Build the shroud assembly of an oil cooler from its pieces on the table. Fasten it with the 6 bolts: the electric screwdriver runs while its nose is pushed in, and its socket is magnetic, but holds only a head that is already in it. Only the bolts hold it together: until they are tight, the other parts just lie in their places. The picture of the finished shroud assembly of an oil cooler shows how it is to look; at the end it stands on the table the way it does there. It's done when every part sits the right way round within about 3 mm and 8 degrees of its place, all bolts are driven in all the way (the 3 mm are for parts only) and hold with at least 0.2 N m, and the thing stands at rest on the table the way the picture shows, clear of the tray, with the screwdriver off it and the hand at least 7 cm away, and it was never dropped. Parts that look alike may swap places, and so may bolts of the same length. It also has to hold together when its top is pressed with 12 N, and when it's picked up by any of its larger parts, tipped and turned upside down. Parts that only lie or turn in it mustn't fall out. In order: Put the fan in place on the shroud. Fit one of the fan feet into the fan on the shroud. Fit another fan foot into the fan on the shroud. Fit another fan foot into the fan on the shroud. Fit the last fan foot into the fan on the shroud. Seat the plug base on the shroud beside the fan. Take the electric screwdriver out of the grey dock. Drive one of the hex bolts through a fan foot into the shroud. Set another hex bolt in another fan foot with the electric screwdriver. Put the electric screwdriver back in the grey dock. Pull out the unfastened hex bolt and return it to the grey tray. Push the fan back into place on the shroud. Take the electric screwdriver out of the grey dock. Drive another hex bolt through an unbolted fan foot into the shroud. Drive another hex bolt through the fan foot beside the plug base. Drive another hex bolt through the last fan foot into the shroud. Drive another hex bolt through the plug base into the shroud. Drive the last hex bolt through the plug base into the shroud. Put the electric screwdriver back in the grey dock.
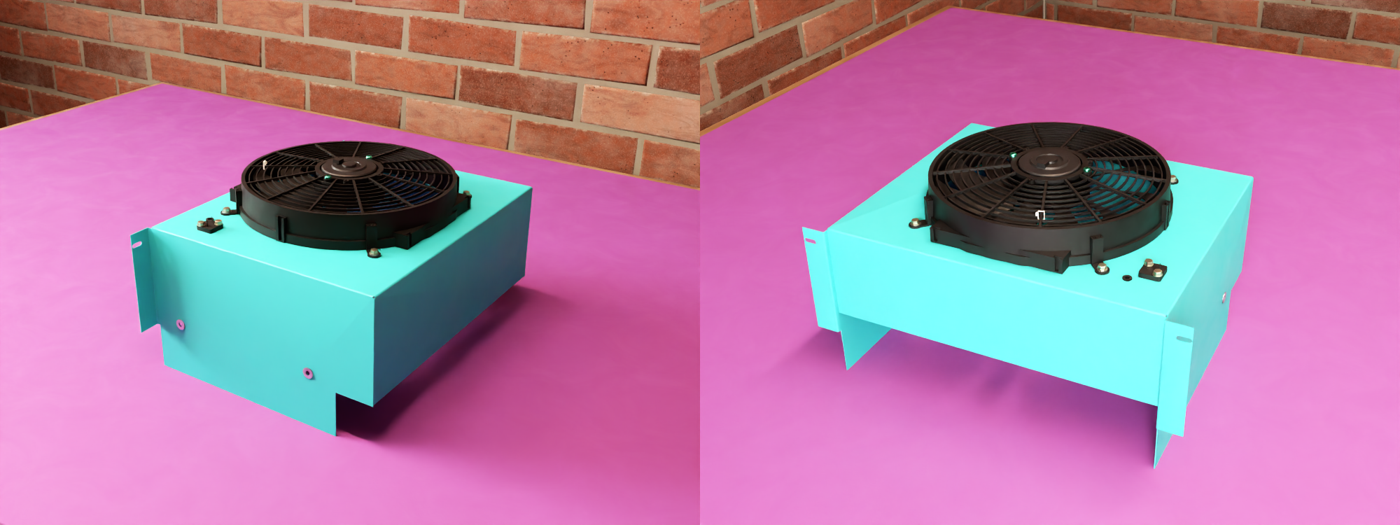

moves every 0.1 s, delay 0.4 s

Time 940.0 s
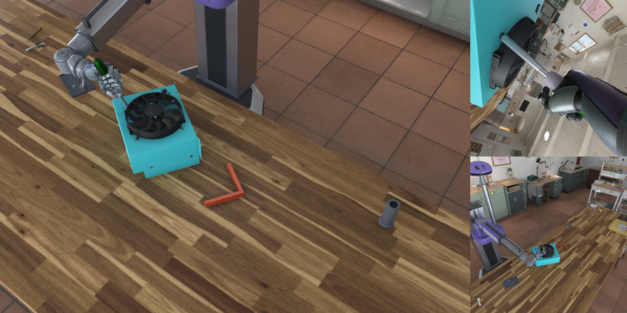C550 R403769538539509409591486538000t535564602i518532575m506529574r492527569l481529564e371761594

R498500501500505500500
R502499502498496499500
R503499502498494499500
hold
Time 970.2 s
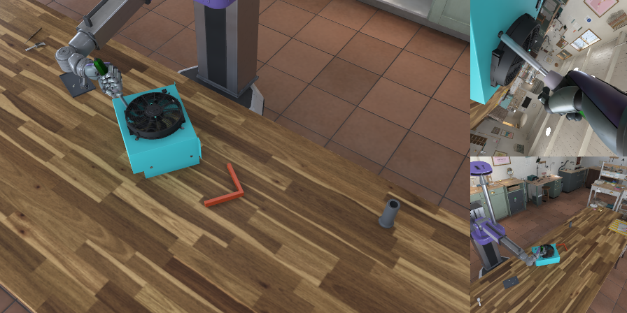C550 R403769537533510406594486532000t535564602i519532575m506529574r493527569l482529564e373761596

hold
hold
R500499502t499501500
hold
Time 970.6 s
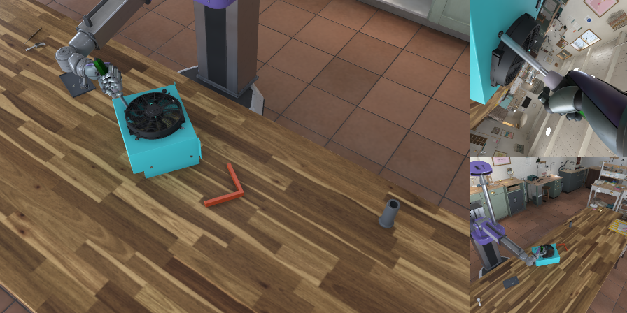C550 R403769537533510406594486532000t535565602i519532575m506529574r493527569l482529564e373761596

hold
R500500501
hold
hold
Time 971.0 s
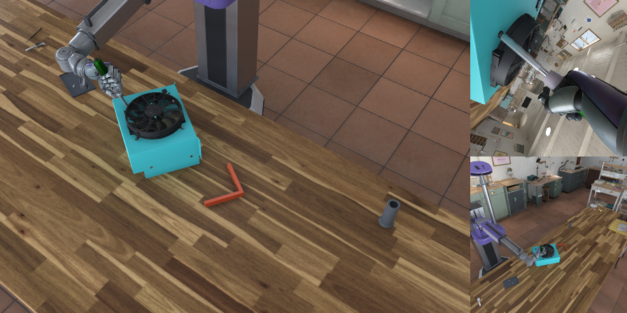C550 R403769537533510406594486532000t535564602i519532575m506529574r493527569l482529564e373761596

hold
hold
hold
hold
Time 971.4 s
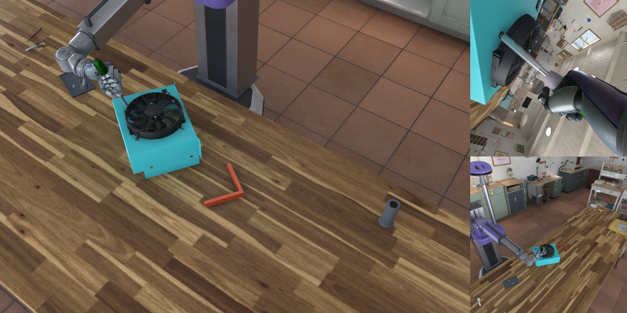C550 R402769537533510406594486532000t535564602i519532575m506529574r493527569l482529564e373761596

hold
R501499500
R501499499
R501499499
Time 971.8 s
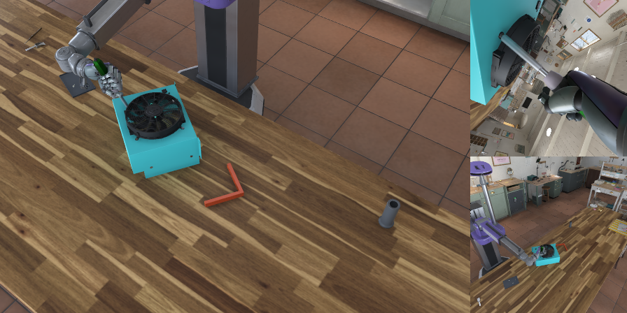C550 R403769537533510406594486532000t535564602i519532575m506529574r492527569l482529564e373761596

hold
R500499502
R500499504
R499499505
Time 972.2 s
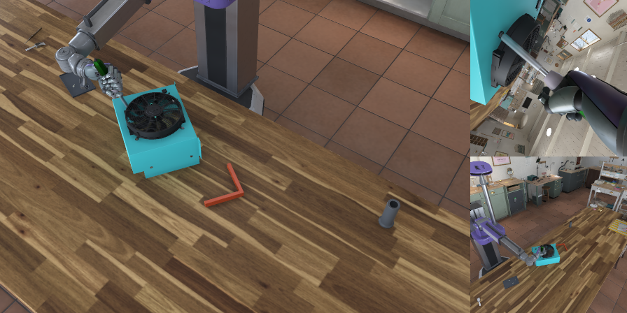C550 R403769537534511406594486532000t535564602i519532575m506529574r492527569l482529564e373760595

R499499505
R499499504
hold
R500499500
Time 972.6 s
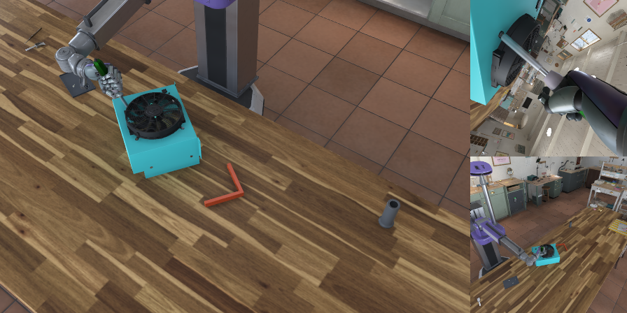C550 R403769537533511406594486532000t535564602i519532575m506529574r492527569l482529564e373760596

R501499499
R502498498
R502498498
R501499498
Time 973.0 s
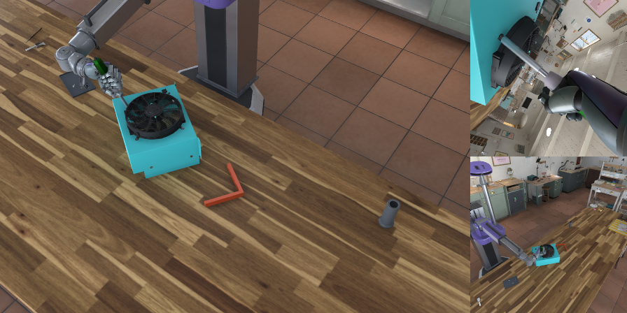C550 R402769538533510406594486532000t535564602i519532575m506529574r492527569l482529564e373761597

R500499500
R500499502
R499498504t499502499
R499499505
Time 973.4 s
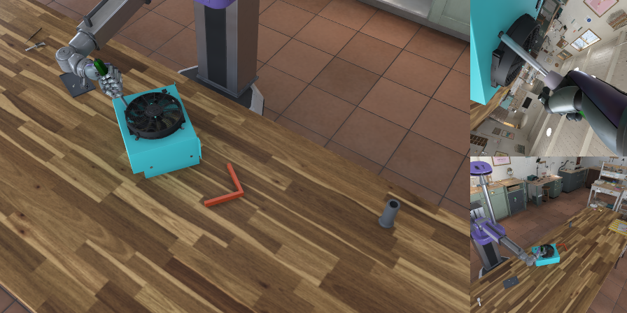C550 R403769536533511406594486532000t535564602i519532575m506529574r492527569l482529564e373760595

R499499505
R499499505t499501499
R499499503
R500499500
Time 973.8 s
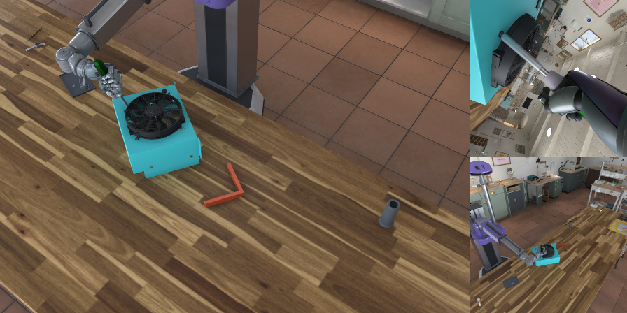C550 R403769537533511406594486532000t535564602i519532575m506529574r492527569l482529564e373761596

R501499499
hold
hold
hold
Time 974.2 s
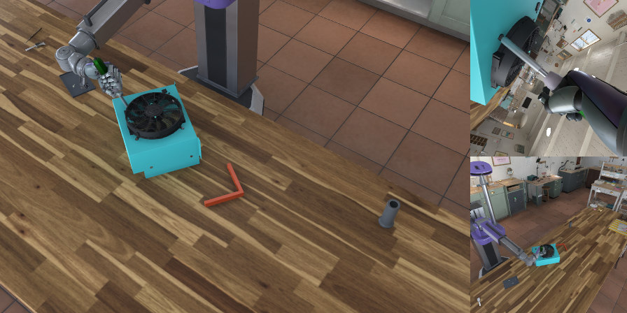C550 R402769538533510406594486532000t535564602i519532575m506529574r492527569l482529564e372761597

hold
Rl502500494
hold
hold
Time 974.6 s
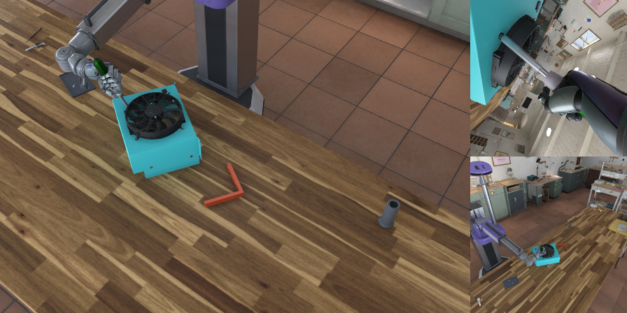C550 R402769537533510406594486532000t535564602i519532575m506529574r492527569l482529564e373761596

R501498500
hold
R501498499
R501498499t499501500
hold
R500498502
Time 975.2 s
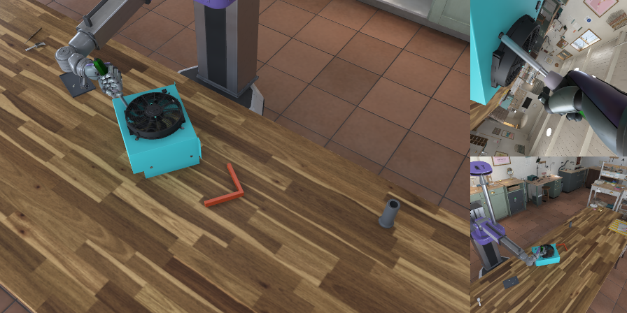C550 R403769537533510406594486532000t535564602i519532575m506529574r492527569l482529564e373760596

R499498503t499502499
R499498504
R499498505
R499498505t498502499
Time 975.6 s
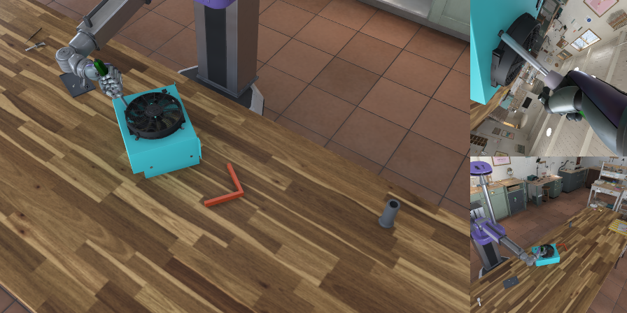C550 R403769537533510406594486532000t535564602i519532575m506529574r492527569l482529564e373760596

hold
R500498501t498503499
R500498499t499502499
R501499498t499501499
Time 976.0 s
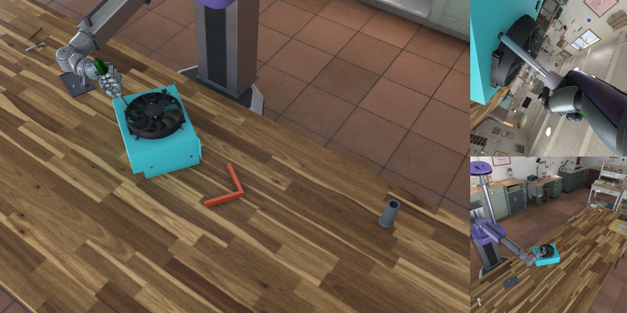C550 R403769538533510406594486532000t535564602i519532575m506529574r492527569l482529564e373761597

R501499498t499501499
R501498498
hold
R500498502
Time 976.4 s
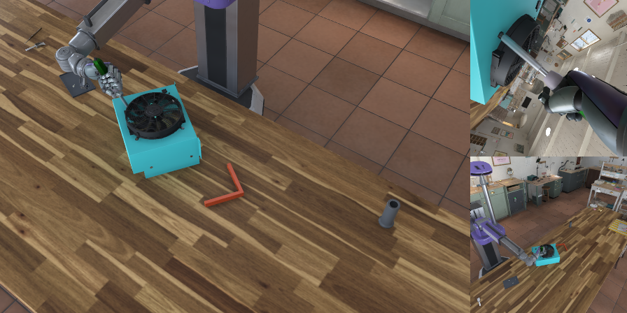C550 R403769537533510406594486532000t535565602i518532575m506529574r492527569l482529564e373761596

R499499504
R499499505t499502499
R499498505
R499498504
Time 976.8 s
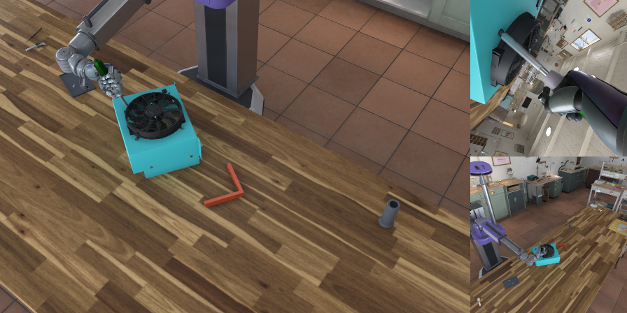C550 R403769536533510406594486532000t535565602i518532575m506529574r492527569l482529564e373760596

R499498503
R500498501t498502499
R500498500
R500498500t499501500l502501494
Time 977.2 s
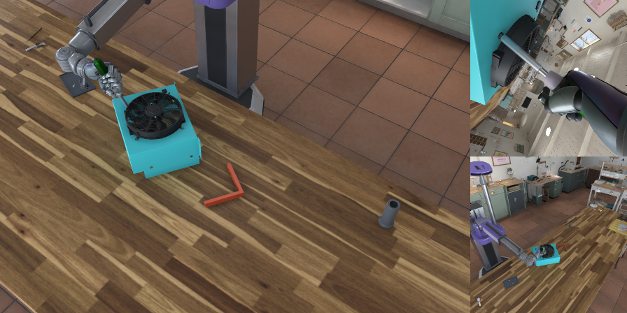C550 R402769538533510406594487532000t535565602i518532575m506529574r492527569l482529564e373761597

R500498500
Rt499502499
hold
Rl502501493
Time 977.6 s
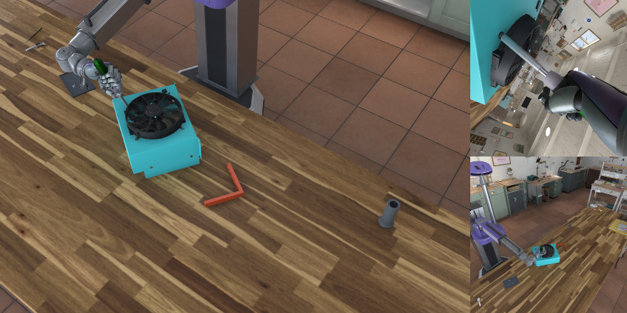C550 R402769537533509406594486532000t535565602i518532575m506529574r492527569l482529564e373761596

hold
hold
Rt498503499l501500494
R501498501
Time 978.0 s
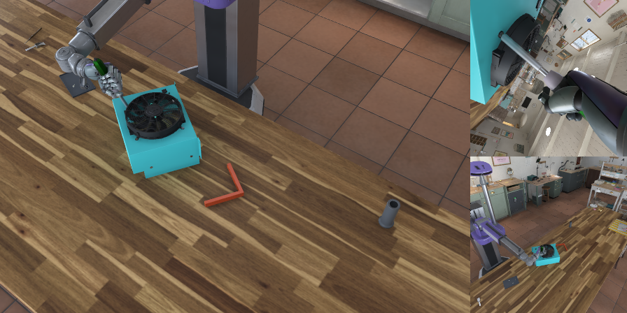C550 R403769537533510406594486532000t535565602i518532575m506529574r492527569l482529564e373761596

R501498500l502501494
R501498499
Rt498503498
hold
R499499503
R499498505
R499498505
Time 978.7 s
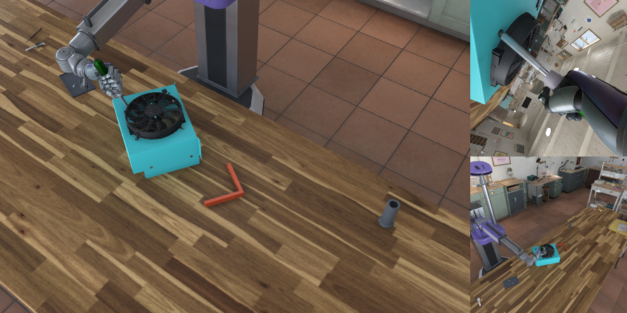C550 R403769536533510406594487532000t535565602i518532575m506529574r492527569l482529564e373760596

R499498505l501500494
hold
R500499501l502500493
R500498499t500501499
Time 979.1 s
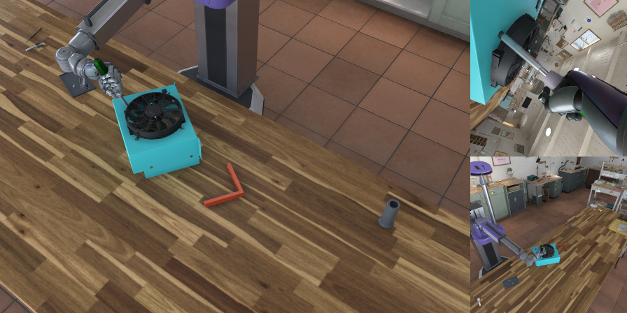C550 R403769537533510406594487532000t534565602i518532575m506529574r492527569l482529564e373760596

R501498499
R501498499
R501498499t499501500
R501498499
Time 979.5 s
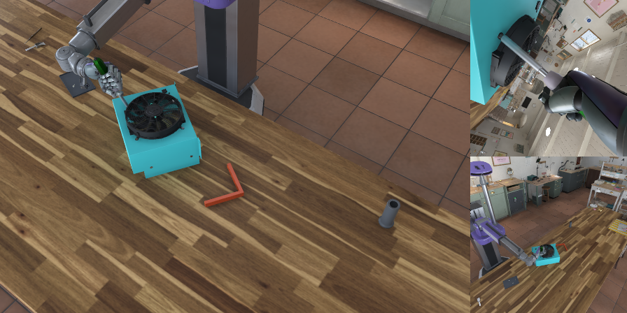C550 R403769537533510406594487532000t535565602i518532575m506529574r492527569l482529564e373761596

R500499501
R499499503t498501499
R499498505l502501494
R499498505t498502499
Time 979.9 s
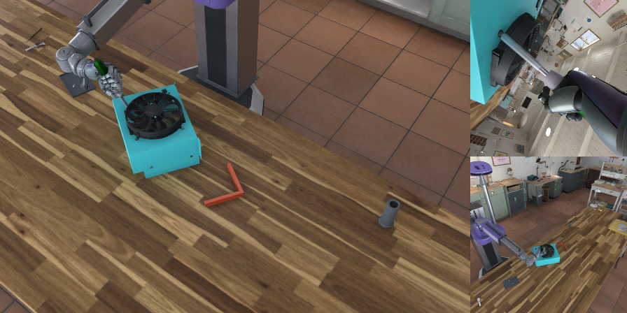C550 R403769536533510406594487532000t535565602i519532575m506529574r492527569l482529564e373760596

R499498504
R499498503t498502499
Rt499501499
R500499500
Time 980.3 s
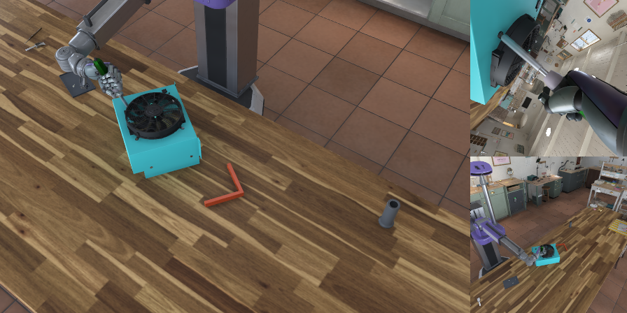C550 R403769537533510406594487532000t535565602i518532575m506529574r492527569l482529564e373760597

R501499499
Rt499501500
hold
R500498501
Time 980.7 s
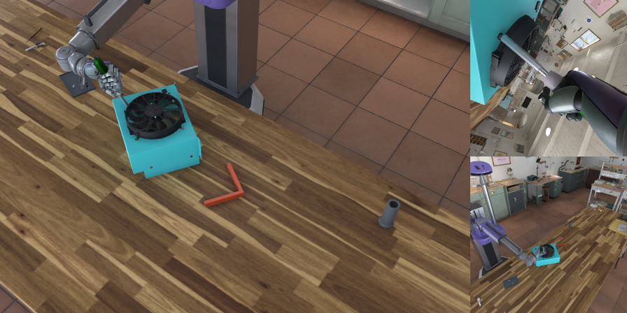C550 R402769538533510406594486532000t535565602i518532575m506529574r492527569l482529564e373760597

hold
Rt499502499
hold
hold
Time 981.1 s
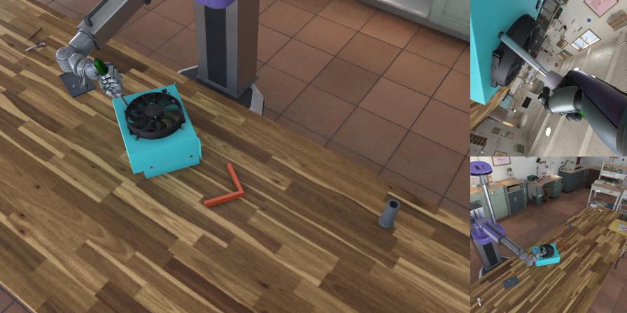C550 R403769537533510406594486532000t535564602i518532575m506529574r492527569l482529564e373761596

R500498500t499502499
Rt498503499
R501498499
hold
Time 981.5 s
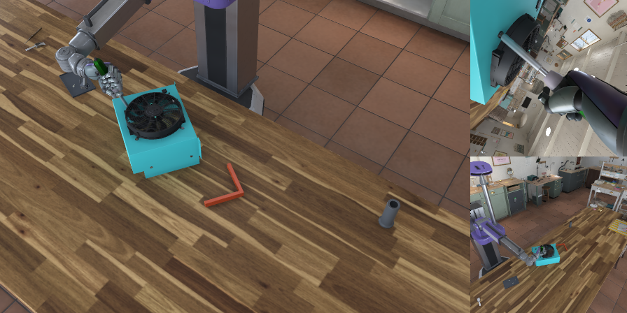C550 R403769537533510406594486532000t535565602i518532575m506529574r492527569l482529564e373761596

R500498501
R499498503
R499498504l502500494
R499498505t499501499l502500493
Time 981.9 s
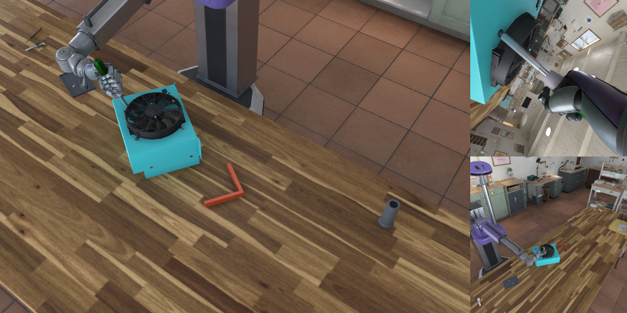C550 R403769536533510406594487532000t535565602i518532575m506529574r492527569l482529564e373760595

R498498505
R498499504
R500499502
R501498500
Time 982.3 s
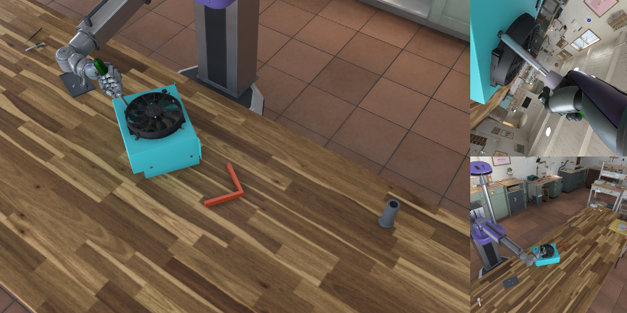C550 R403769537533510406594486532000t535565602i518532575m506529574r492527569l482529564e373760596

R501498498
R501499497t499502499
R501498498l502501494
R501498499
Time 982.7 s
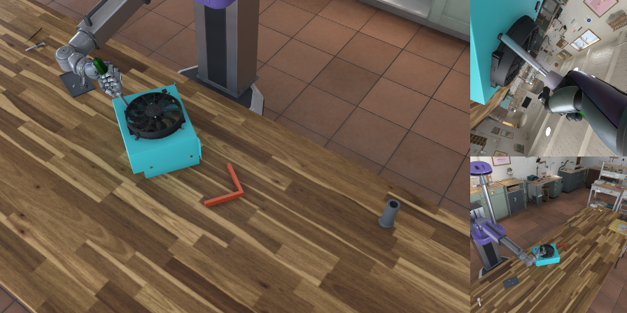C550 R402769538533510406594486532000t535565602i518532575m506529574r492527569l482529564e373760597

R500498501
R499498504t498502499
R499498505
R499498505
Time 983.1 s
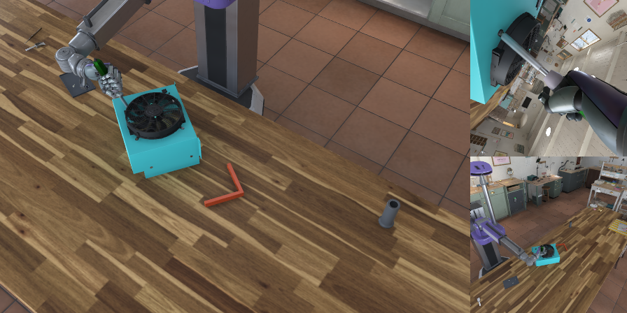C550 R403769536533510406594486532000t535565602i518532575m506529574r492527569l482529564e373760595

R499498504t498503498
R499498504
R499498502
R500498500
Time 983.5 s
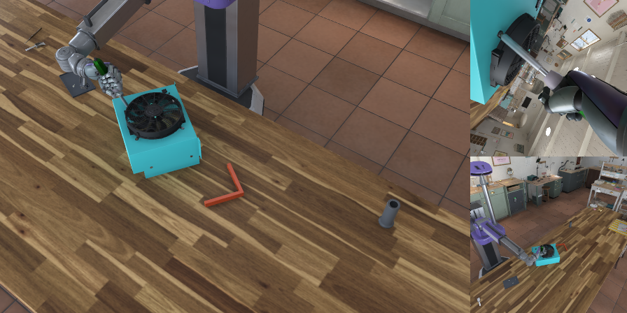C550 R403769537533510406594486532000t535565602i518532575m506529574r492527569l482529564e373760596

R501499499
hold
R500498501
Rt498502499
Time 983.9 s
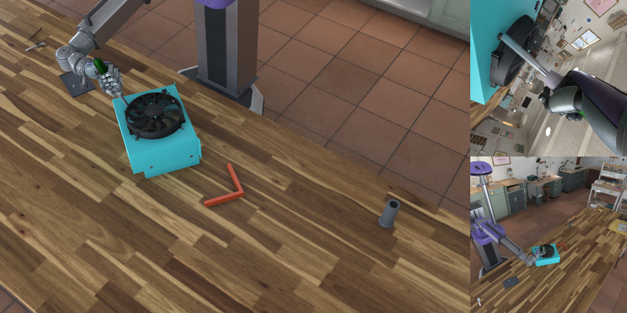C550 R402769538533510406594486532000t534565601i518532575m506529574r492527569l482529564e373760597

hold
hold
hold
hold
hold
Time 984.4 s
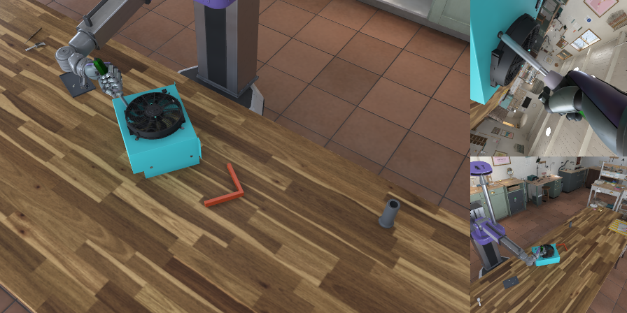C550 R403769537533510406594486532000t534565601i518532575m506529574r492527569l482529564e373760596

hold
hold
hold
hold
Rt499502500
hold
hold
hold
Rt498503498
hold
hold
hold
hold
hold
Rt498503498
hold
hold
hold
hold
hold
hold
hold
hold
Rt499503498
hold
hold
hold
hold
hold
Rt498502498
hold
hold
Rt498502499
Rt498502500
hold
hold
hold
hold
hold
hold
Rt499502499
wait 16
Rt499502498
hold
hold
Rt499502499
hold
hold
hold
Rt499502500l502500493
hold
hold
hold
hold
Rt499502498
hold
Rl502501494
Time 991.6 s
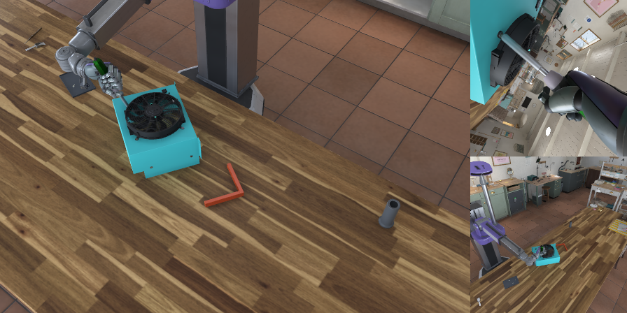C550 R403769537533510406594486532000t535565601i518532575m506529574r492527569l482529564e373760596

hold
hold
hold
Rl501501494
hold
Rl502501493
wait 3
Rt500502500
Rl502500493
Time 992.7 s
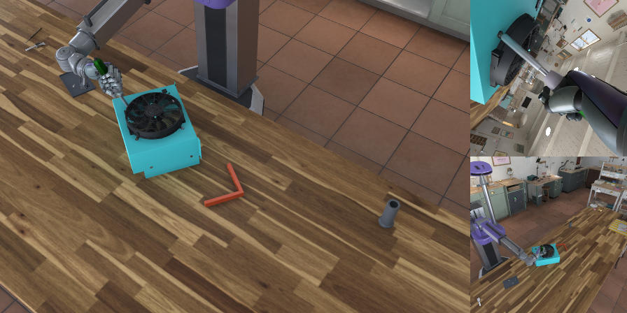C550 R403769537533510406594486532000t535565601i518532575m506529574r492527569l482529564e373760596

hold
Rt499501499
Rt498501499
hold
Rt498502499
hold
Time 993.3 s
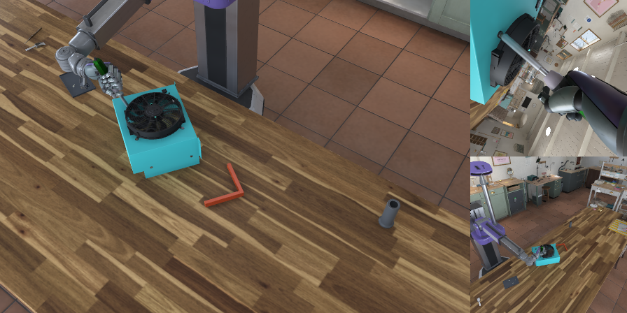C550 R403769537533510406594486532000t536565602i519532575m506529574r492527569l482529564e373760596

hold
Rt498502499
hold
Rt498502498l502500494
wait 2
Rt498502499
hold
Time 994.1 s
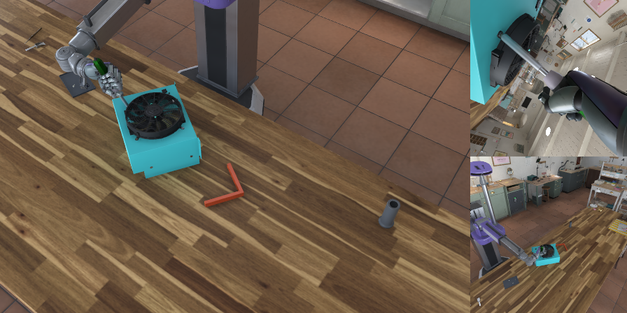C550 R403769537533510406594486532000t535565602i518532575m506529574r492527569l482529564e373760596

Rt498502500l502501494
hold
hold
hold
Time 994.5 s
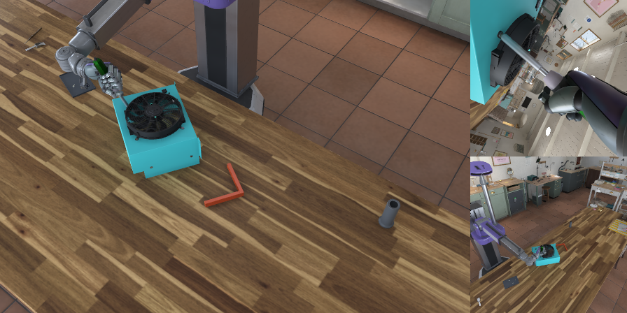C550 R403769537533510406594486532000t534565602i518532575m506529574r492527569l482529564e373760596

hold
hold
hold
hold
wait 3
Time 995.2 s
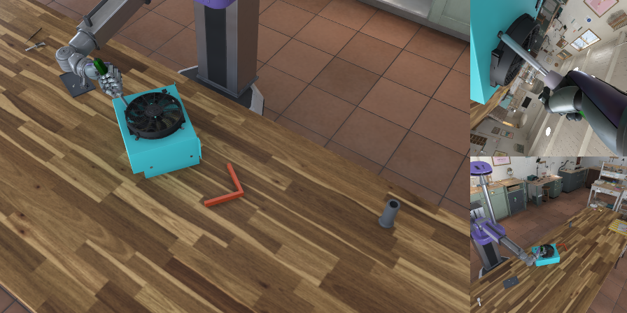C550 R403769537533510406594486532000t534565602i518532575m506529574r492527569l482529564e373760596

Rt498503498l502501493
hold
hold
Rt499502498
hold
